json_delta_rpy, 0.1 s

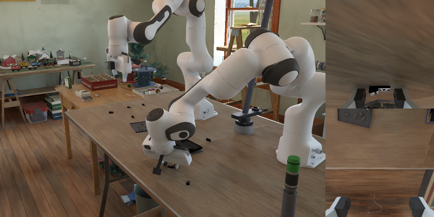R 585 -258 325, 0 0 -100, 0 100 0, 80. L 550 126 16, -36 -21 -91, 50 -87 0, 38. Camera 1202 1146 635, -50 -82 -30, -85 52 -2

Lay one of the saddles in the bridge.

{"left": {"position": {"x": -0.8, "y": 0.2, "z": 3.0}, "rotation": {"roll": 0.8, "pitch": -1.3, "yaw": 0.0}}}
